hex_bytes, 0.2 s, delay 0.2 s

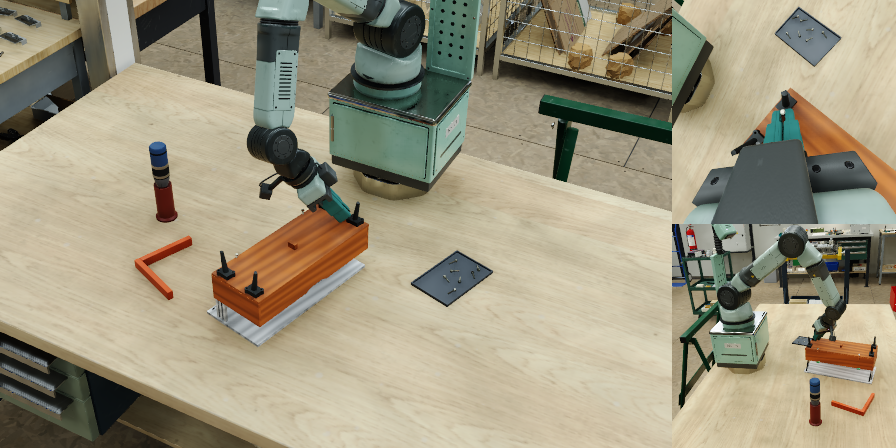R 12 1097 1480, 57 81 14, 15 7 -99, 6. Camera 1239, 0 61 80, 100 0 0

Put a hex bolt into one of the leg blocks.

7F980E80B800800800FFF
